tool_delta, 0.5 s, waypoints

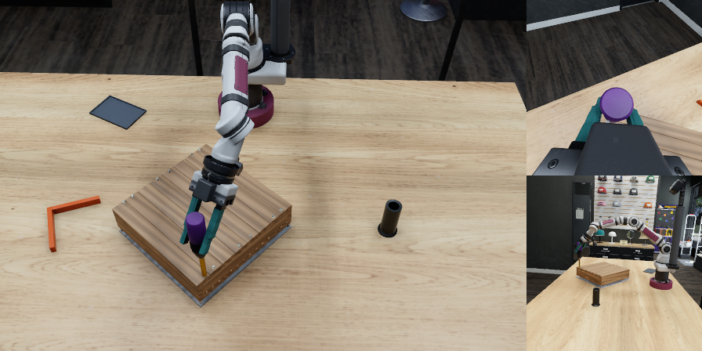R -143 855 597, -34 78 -53, -84 0 54, 36. Camera 1080, -1 74 67, 100 1 0

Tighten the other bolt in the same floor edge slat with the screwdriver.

R496500504500499500465
